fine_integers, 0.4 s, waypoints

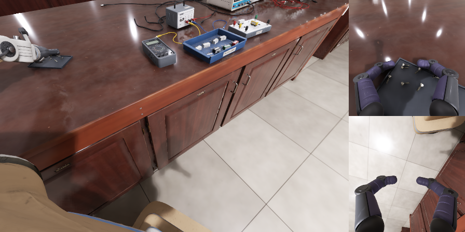R 414 -366 78, 0 0 -100, 17 99 0, 39, tips 0 -28 130, 0 27 131. L 436 871 6, 52 70 -49, 80 -60 1, 45, tips 0 29 131, 0 -33 133. Base. Head 28 50. Camera 124 38 373, 56 30 -77, 47 -88 0
41442,-36585,7818,-2644,-31282,-6,3861,0,-2801,13021,0,2720,13066,43562,87084,614,-21296,-10713,-12463,4548,0,2899,13117,0,-3309,13254,0,0,0,4892,8739

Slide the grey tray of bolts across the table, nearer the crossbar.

41439,-36587,7827,-2645,-31284,-1,3866,0,-2823,13015,0,2720,13059,43514,86774,304,-21358,-10644,-12422,3052,0,2634,12918,0,-2454,12965,-513,-1451,0,4890,8739
